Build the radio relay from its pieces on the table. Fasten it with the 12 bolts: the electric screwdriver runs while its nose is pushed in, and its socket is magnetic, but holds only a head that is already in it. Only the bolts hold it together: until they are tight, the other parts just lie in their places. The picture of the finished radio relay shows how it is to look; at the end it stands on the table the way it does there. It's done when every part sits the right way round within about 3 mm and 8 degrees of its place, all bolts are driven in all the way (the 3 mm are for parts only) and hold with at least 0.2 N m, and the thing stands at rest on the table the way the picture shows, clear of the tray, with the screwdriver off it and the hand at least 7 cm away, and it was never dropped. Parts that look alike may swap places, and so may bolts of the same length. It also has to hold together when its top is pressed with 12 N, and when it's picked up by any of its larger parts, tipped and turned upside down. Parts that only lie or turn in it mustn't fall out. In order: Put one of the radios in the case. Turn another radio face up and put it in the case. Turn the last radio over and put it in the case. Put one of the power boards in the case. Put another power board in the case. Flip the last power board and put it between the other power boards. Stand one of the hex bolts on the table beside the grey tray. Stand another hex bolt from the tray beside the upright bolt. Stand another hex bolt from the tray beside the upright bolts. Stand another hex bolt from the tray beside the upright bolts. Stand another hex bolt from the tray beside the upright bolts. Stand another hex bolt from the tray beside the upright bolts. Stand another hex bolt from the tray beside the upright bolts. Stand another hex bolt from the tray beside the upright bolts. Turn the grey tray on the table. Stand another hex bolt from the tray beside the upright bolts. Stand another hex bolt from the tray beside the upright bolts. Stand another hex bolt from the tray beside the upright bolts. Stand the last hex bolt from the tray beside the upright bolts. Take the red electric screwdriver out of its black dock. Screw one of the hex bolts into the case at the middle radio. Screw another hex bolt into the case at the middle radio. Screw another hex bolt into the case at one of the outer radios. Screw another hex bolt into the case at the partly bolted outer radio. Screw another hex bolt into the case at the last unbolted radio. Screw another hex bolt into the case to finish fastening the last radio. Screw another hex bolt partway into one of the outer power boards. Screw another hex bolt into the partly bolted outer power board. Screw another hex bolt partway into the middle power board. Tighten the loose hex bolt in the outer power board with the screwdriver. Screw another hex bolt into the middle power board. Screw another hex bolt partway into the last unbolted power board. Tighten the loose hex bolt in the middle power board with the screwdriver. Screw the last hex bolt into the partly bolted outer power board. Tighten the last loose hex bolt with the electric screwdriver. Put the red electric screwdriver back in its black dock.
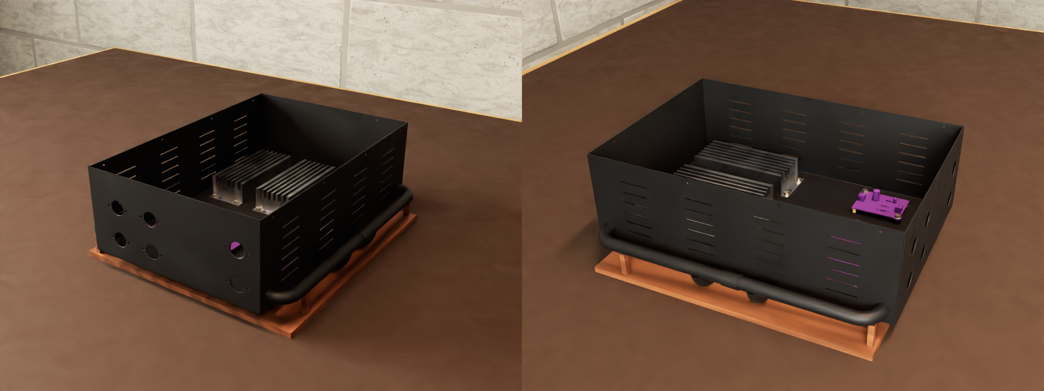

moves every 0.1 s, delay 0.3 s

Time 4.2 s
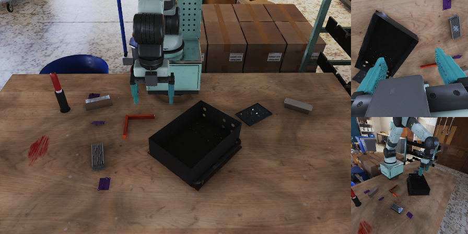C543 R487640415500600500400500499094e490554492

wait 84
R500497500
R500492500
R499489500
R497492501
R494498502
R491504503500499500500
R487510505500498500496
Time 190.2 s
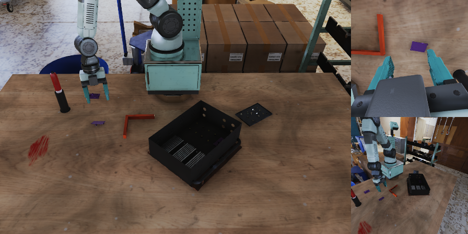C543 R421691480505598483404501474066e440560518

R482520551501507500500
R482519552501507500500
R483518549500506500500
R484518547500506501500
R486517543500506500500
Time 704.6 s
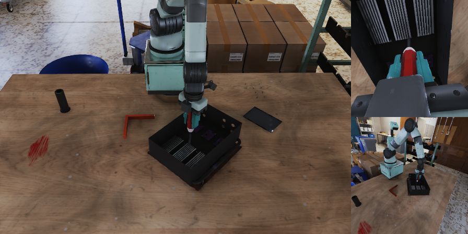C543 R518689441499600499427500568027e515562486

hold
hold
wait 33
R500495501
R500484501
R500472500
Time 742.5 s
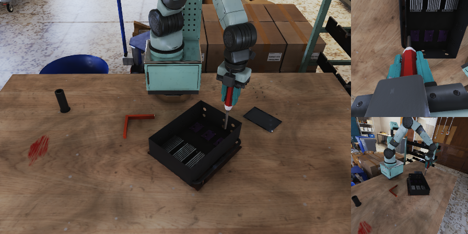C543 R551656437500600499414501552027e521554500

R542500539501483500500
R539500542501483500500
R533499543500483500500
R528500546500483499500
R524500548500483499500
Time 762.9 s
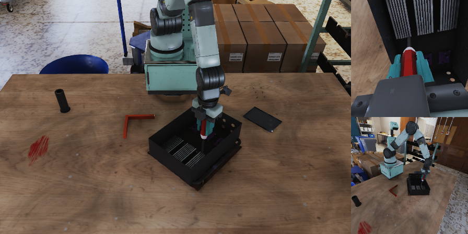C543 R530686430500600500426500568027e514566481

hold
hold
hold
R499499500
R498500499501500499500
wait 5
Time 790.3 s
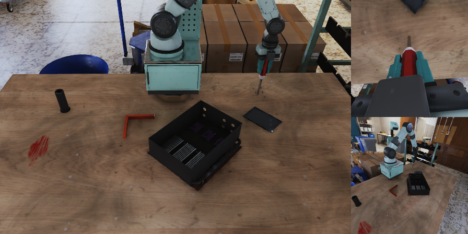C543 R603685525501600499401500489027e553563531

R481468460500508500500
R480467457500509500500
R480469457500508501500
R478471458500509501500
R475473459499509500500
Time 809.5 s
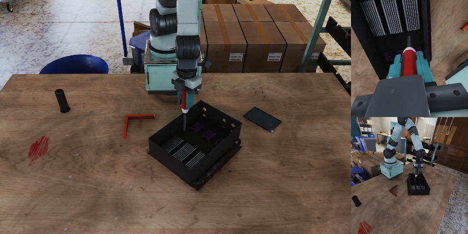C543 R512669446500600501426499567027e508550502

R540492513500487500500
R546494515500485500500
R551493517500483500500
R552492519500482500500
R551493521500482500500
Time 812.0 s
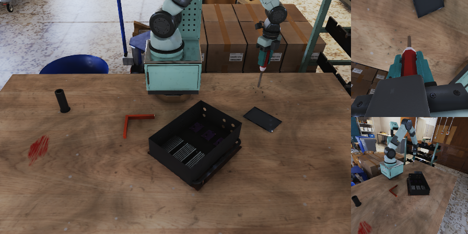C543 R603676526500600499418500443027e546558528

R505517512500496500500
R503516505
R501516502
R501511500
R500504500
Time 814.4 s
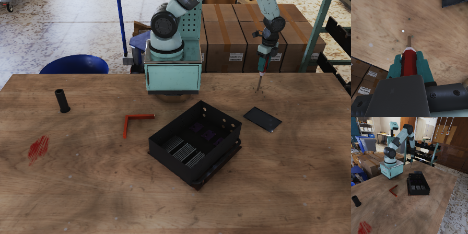C543 R608691539500600500426500433027e558568533

R495500498
hold
hold
hold
hold
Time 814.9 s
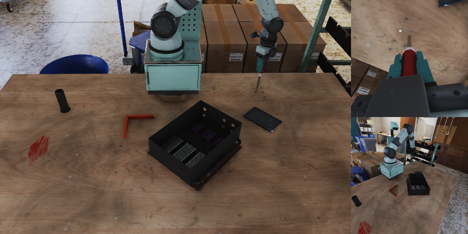C543 R605691538500600500426500433027e557567533

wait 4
R501500499
R501500498501500501500
hold
R500499499
hold
hold
hold
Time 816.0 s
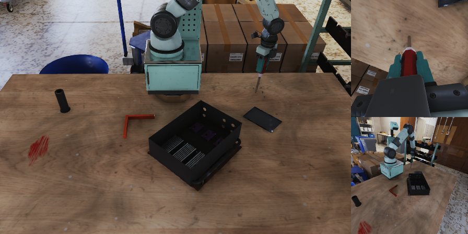C543 R606691538499600501426500433027e558567532

hold
hold
hold
R500499499501500500500
R500499498502500500500
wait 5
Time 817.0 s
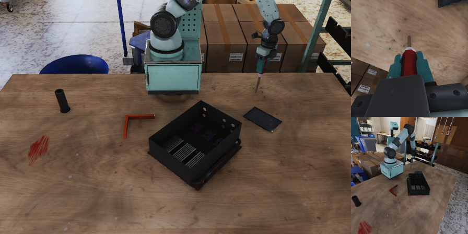C543 R606691537499600503426501433027e557567530

hold
hold
R500499499501500500500
hold
R500499499501500500500
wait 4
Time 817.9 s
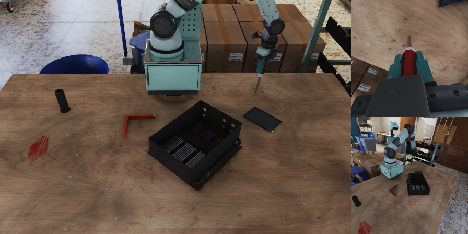C543 R606691537499600504426502433027e557567529

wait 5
R500500500
hold
R500501500
hold
hold
R500500500
hold
hold
R500500500
hold
R500501500
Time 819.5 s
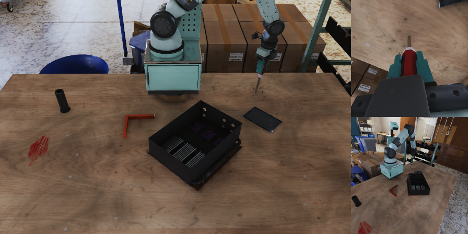C543 R606692537499600504426502433027e558568529

hold
hold
hold
R500500500
hold
hold
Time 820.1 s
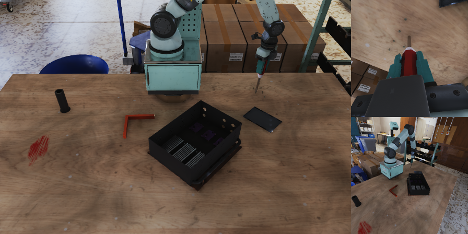C543 R606692537499600504426502433027e558568529

R500500500
hold
hold
hold
hold
hold
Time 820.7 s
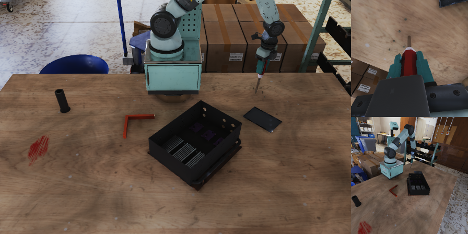C543 R606693537499600504426502433027e558568529

Re501500506
hold
hold
hold
hold
hold
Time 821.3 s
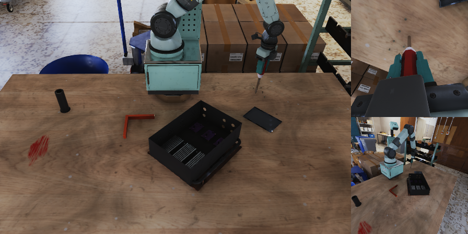C543 R606693537499600504426502433027e558568530

hold
hold
hold
hold
hold
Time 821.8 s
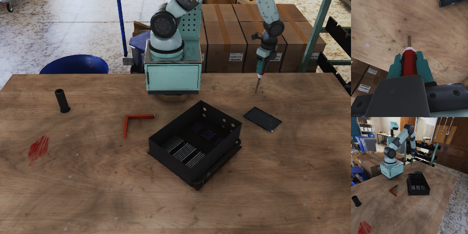C543 R606693537499600504426502433027e558568530

hold
hold
hold
hold
hold
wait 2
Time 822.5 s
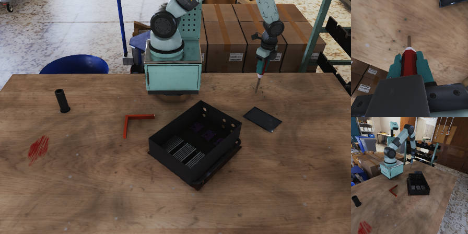C543 R606693537499600504426502433027e558568530

hold
hold
hold
hold
hold
hold
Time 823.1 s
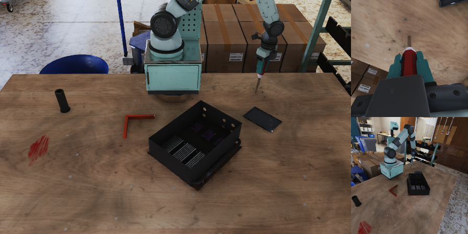C543 R606693537499600504426502433027e558568530

hold
hold
hold
hold
hold
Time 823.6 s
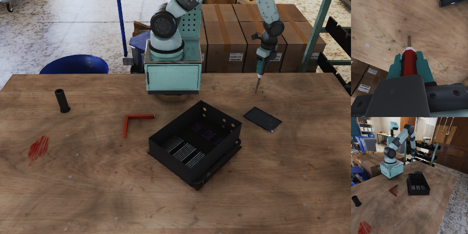C543 R606693537499600504426502433027e558568530

hold
hold
hold
hold
hold
hold
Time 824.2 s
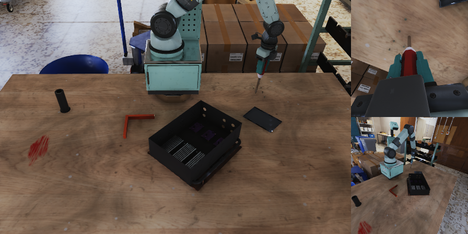C543 R606693537499600504426502433027e558568530

hold
R500495499
R499487498500501500500
R497482494500502500500
R495482488500504500500
R492482481500506500500
R490480474500507500500
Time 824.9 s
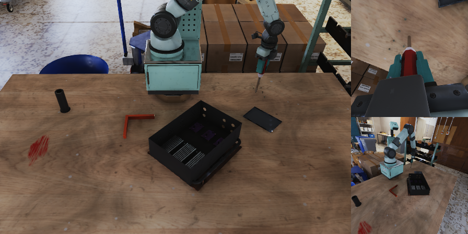C543 R605691536499600504426502433027e557567530

R486477467500509500500
R484475463500511500500
R482472460499513500500
R481470459499513500500
R480468456499514500500
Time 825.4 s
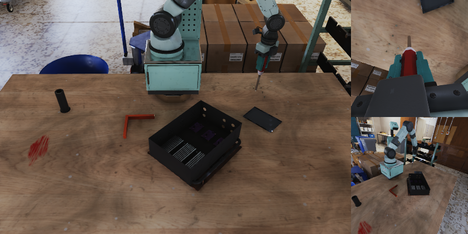C543 R601681526499600504419502441027e548560526

R480469456500514500500
R478473457500514500500
R475475456499515500500
R471481458499515501500
R466485458499516501500
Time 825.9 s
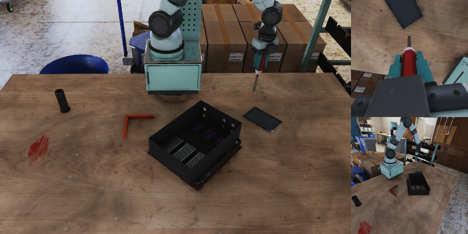C543 R591666505501600503408502462027e534552521

R462491461500516500500
R458494463499517500500
R457498466499517501500
R456500466499517501500
R457501468500517500500
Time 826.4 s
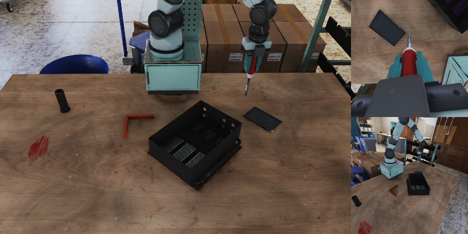C543 R575657483501600502401501489027e522547519

R455501469500518500500
R453502472499518501500
R451503476499518501500
R449503481499518501500
R447503485500518501500
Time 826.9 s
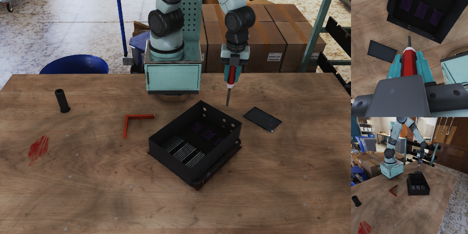C543 R553657466501600501402501519027e515546516

R448504488500517501500
R452504490500516500500
R458506491499514500500
R464509492500512501500
R472515494500509501500
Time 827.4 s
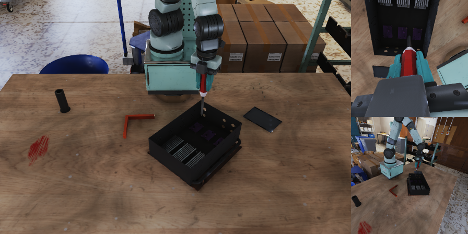C543 R527659457500600500413500549027e508545514

R476521494500508501500
R483527496500506500500
R490530497500504500500
R496532499
R499531499
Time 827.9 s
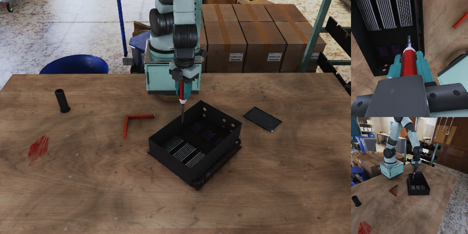C543 R509665453500600500424500565027e505547508

R500528500
R500522501
R500513501
hold
hold
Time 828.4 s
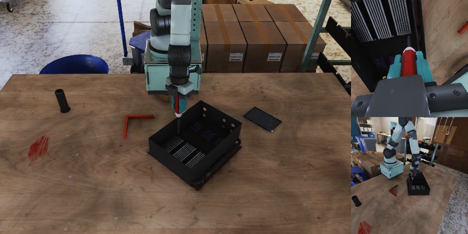C543 R506681452500600500427500568027e508553495

hold
hold
hold
hold
hold
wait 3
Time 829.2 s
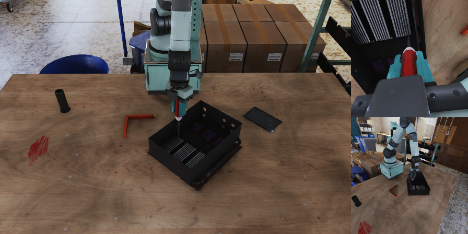C543 R506685453500600500427500568027e508555493

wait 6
R499501499
R497503498
R497504498
R498503499
R500502500
hold
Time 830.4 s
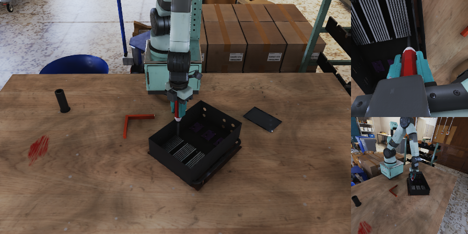C543 R506686452500600500427500568027e508555492

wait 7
R500499499
R501499498501500501500
hold
hold
hold
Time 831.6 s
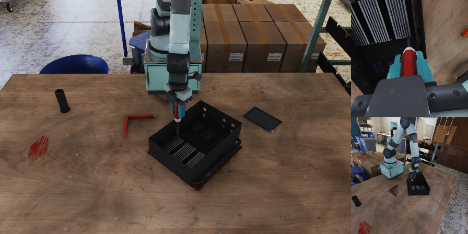C543 R506687452500600500427500568027e507556491

hold
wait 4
R501499499501500501500
hold
hold
hold
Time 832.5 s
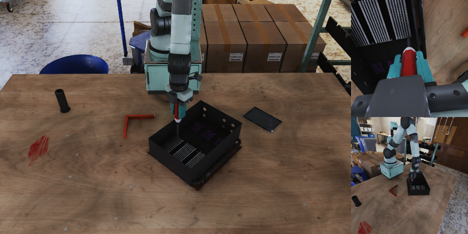C543 R506687452499600501427499568027e508556491

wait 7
R500500500
hold
hold
R500500500
hold
R500501500
hold
hold
hold
R500500500
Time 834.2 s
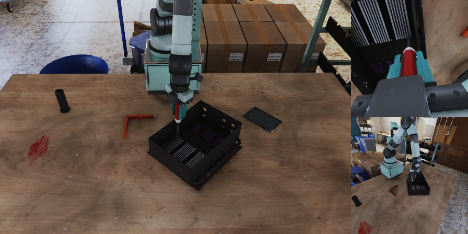C543 R506687451498600502427497568027e509557490

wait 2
R500500500
hold
R500500500
R500500500
hold
R500500500
R500500500
hold
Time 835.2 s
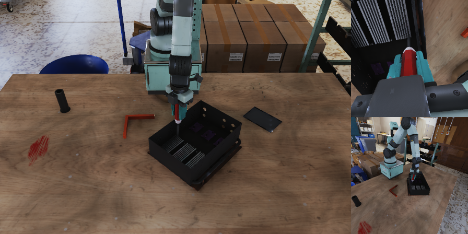C543 R506688451498600502427497568027e509557489

R500500500
hold
R500500500
R500500500
hold
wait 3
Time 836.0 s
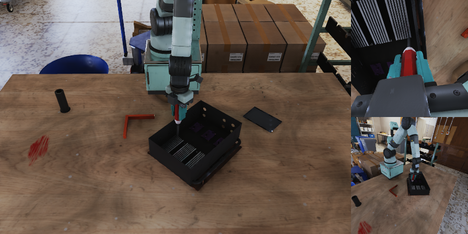C543 R506688451498600502427497568027e509558489

hold
hold
hold
R500500500
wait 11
R500501500
R500502500
R500503500
hold
hold
R500503500
hold
hold
hold
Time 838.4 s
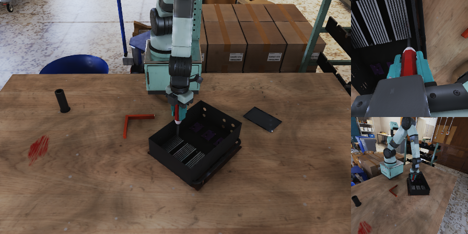C543 R506689451498600502427497568027e509558489

R500503500
hold
hold
R500503500
hold
